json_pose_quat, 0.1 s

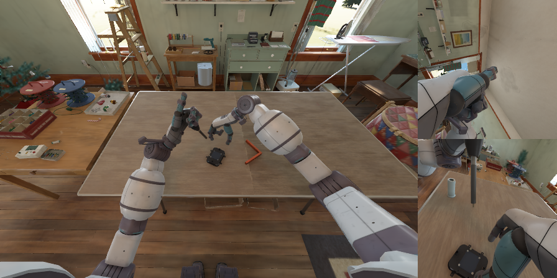R 650 -59 899, -22 1 -98, 38 92 -7, 46, tips 22 12 152, 21 103 153, 9 54 93. L 542 25 1161, -29 -82 49, -95 19 -26, 0, tips 87 -116 98, 31 -47 92, 7 -43 84. Base. Head 0 50. Camera 161 0 1492, 64 0 -77, 0 -100 0
{"right": {"position": [0.650, -0.059, 0.899], "rotation": [0.108, -0.196, -0.974, 0.016], "gripper": 0.046, "thumb": [0.022, 0.012, 0.152], "index": [0.021, 0.103, 0.153], "middle": [0.009, 0.054, 0.093]}, "left": {"position": [0.542, 0.025, 1.161], "rotation": [0.623, 0.228, -0.453, 0.596], "gripper": 0.000, "thumb": [0.087, -0.116, 0.098], "index": [0.031, -0.047, 0.092], "middle": [0.007, -0.043, 0.084]}, "base": [0.000, 0.000, 0.000], "head": [0.000, 0.874]}

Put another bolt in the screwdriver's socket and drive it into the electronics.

{"right": {"position": [0.655, -0.072, 0.888], "rotation": [0.182, -0.217, -0.959, 0.002], "index": [0.022, 0.103, 0.153]}, "left": {"position": [0.554, -0.015, 1.132], "rotation": [0.623, 0.270, -0.475, 0.559], "thumb": [0.083, -0.118, 0.098], "index": [0.032, -0.047, 0.087], "middle": [0.007, -0.045, 0.079]}, "head": [0.002, 0.876]}
